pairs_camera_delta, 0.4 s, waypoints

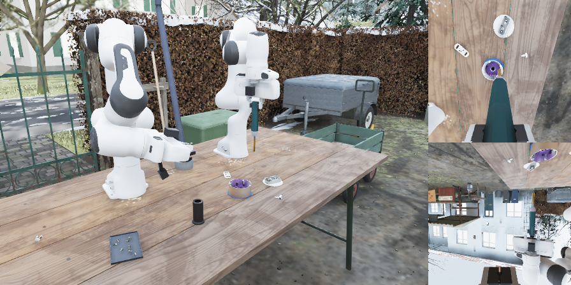R -84 14 971, 86 8 51, -48 -26 84, 2. L 171 -155 1265, 1 95 30, 76 19 -63, 28. Camera 1387, 0 -95 -30

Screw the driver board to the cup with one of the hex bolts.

R: position x=+91 y=+3 z=+131 rotation rx=-0.1 ry=+4.0 rz=+1.7 grip=-2 | L: position x=+0 y=-1 z=+0 rotation rx=-0.1 ry=+0.0 rz=+0.0 grip=-28
